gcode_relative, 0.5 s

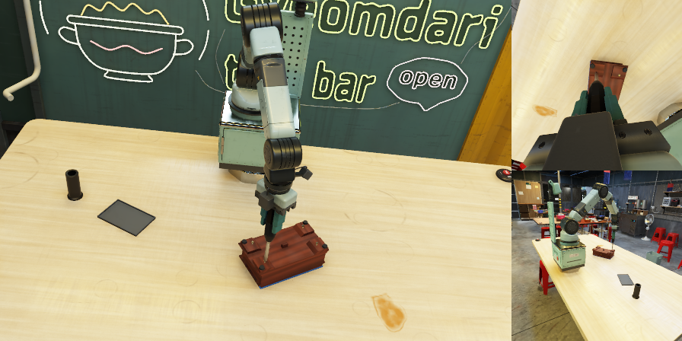R 512 46 980, 0 -1 -100, -67 -74 1, 29. Camera 1511 -35 1917, -79 2 -61, -4 99 9

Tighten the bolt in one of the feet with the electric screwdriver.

G91 G1 X0.1 Y-0.3 Z-4.0 A0.0 B0.0 C0.0 S0.0
